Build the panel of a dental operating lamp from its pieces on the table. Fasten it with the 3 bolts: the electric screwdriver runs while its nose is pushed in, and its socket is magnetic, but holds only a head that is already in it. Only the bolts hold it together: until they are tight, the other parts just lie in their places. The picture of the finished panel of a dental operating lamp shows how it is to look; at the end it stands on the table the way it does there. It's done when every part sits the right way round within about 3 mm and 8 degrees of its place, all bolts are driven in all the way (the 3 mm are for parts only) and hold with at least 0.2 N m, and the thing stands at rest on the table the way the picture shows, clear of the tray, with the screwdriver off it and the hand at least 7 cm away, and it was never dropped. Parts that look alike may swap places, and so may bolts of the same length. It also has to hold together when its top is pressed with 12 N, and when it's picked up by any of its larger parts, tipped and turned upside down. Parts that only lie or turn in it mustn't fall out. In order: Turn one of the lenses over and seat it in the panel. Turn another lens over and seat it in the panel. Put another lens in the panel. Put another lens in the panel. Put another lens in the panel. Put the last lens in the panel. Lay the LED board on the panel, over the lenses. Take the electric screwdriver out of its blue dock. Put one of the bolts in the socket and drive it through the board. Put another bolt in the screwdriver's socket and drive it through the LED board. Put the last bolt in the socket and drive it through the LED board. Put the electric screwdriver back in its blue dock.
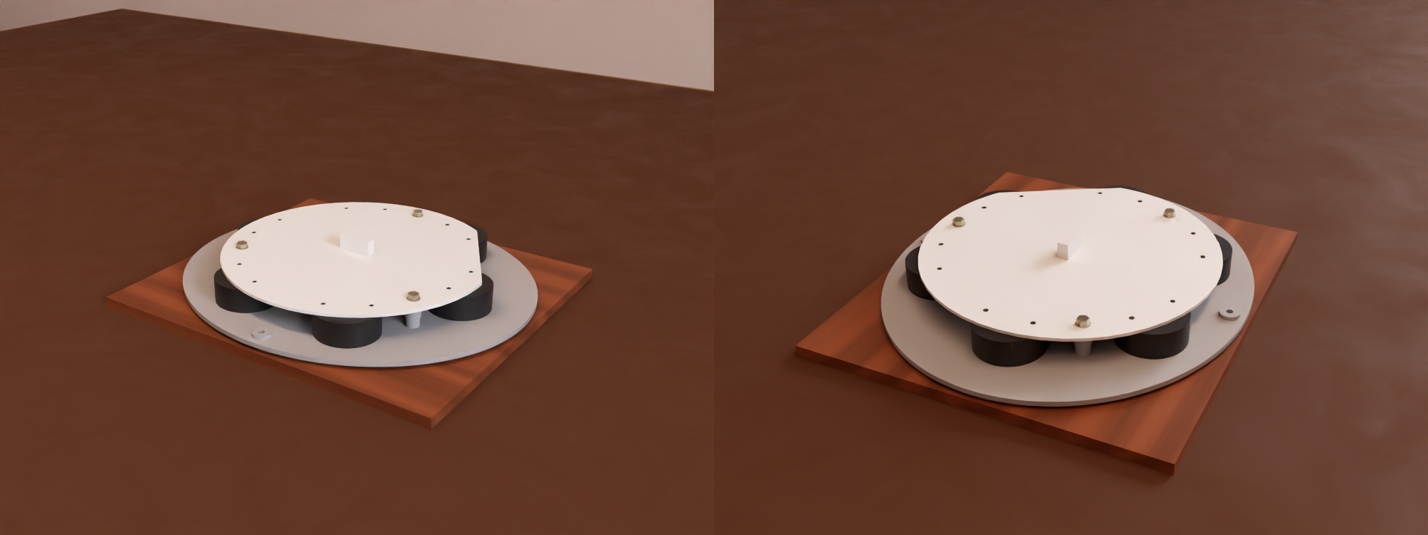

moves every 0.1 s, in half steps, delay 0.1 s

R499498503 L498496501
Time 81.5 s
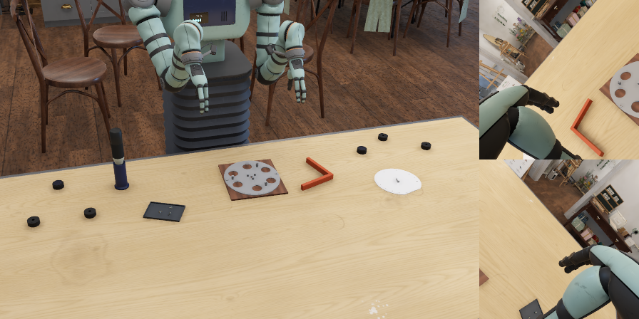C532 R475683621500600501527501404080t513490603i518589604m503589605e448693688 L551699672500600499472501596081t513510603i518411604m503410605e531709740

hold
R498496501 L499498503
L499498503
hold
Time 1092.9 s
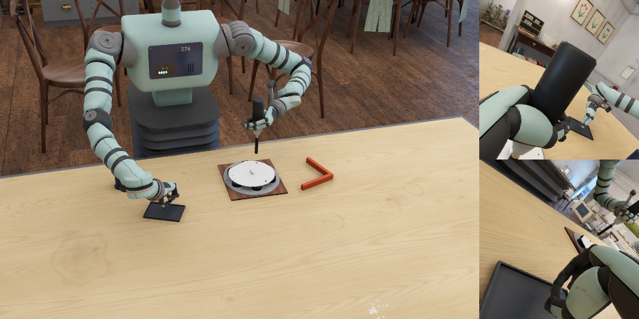C532 R452758595511598518557479580000t515533590i516544592m505537559e395703625 L510718652405524480478494597000t516456600i519449605m505463601e564710755

R498486501496502498500 L503490475504498500500
R498484501494504499500 L503490463506494499500
R500480500492508495500 L501488448509492499500
R502476499489510493500 L502486435510492501500
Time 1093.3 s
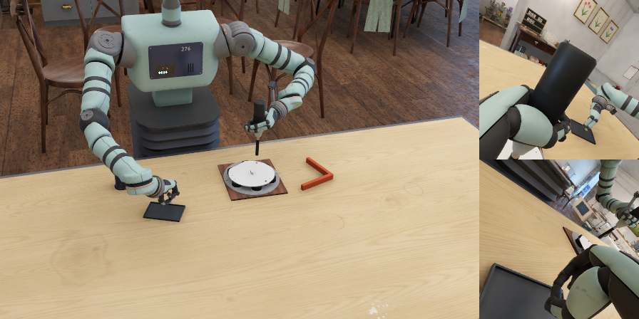C532 R452755595512598515558481579000t515533590i516544592m505537559e392702625 L510717646405524479476491597000t516457601i519449605m505463601e567708749

R503476498484512493500 L505486424512490500500
R506480499480514491500 L507488416512488500500e512490413
R510486496479516489500 L506488411513486502500
R511492498477518489500 L503488409514486500500
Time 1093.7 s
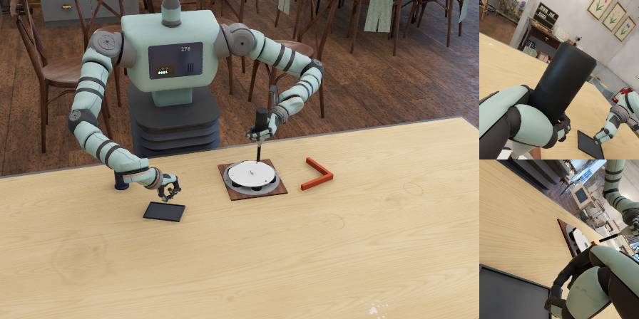C532 R454751594518598502564487575000t515533590i516544592m505537559e382704626 L512716629406524475470482594000t516457601i519449605m505463601e572704731

R511498498474520488500 L496488411514486500500
R510502496474520488500 L486490412514486500500
R508506497475520487500 L480492414514484500500m500501499
R508508497475520487500 L474492415514484500500
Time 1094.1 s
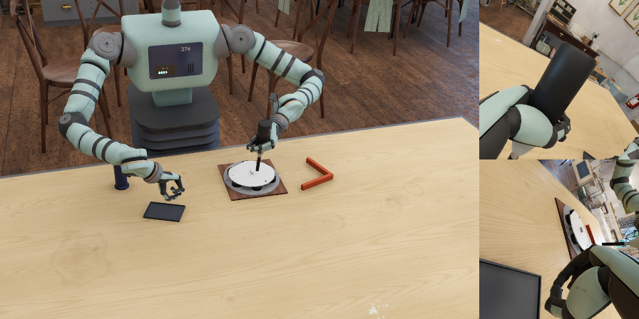C532 R457751592525595480574495567000t515533590i516544592m505537559e374708630 L511714609408525469463471588000t516457601i519449605m505463601e569705711

R506510499475518487500 L466494418514486500500
R506512501478516490500 L458498420514486500500
R504512502481512493500i500499499 L450500423514484500500
R502508503486510492500 L447498425516484499500
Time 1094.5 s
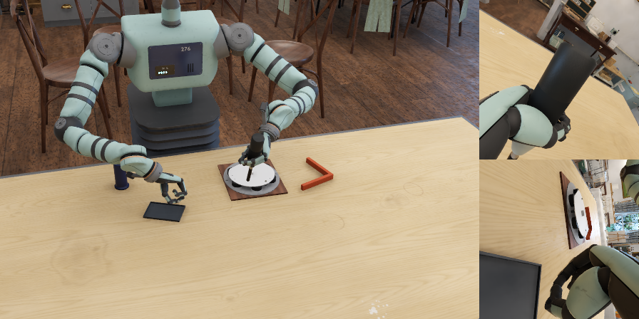C532 R459753590529587460583499556000t515533590i516544592m505537559e369715635 L504714590411527463455461580000t516457601i519449605m505462601e561707692

R502504503490508495500 L442496430517484501500m500502500
R501500502493504497500 L436494438515484502500
L429496445517484501500
L424498453517482501500
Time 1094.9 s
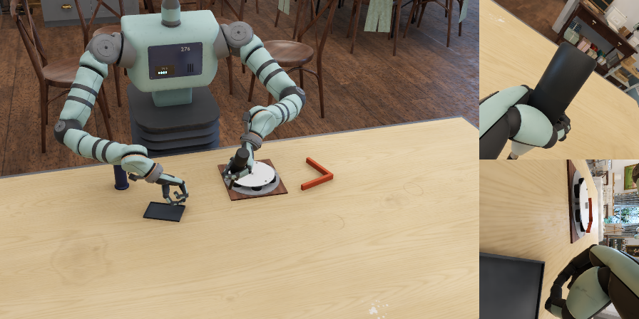C532 R460755590529582451586500552000t515533590i516543591m505537559e367718639 L492715573414529457448450570000t517457601i519449605m505462602e547705675

L421498460517482501500
L421500467515484502500
L429502476513488502500
L441504485512490500500
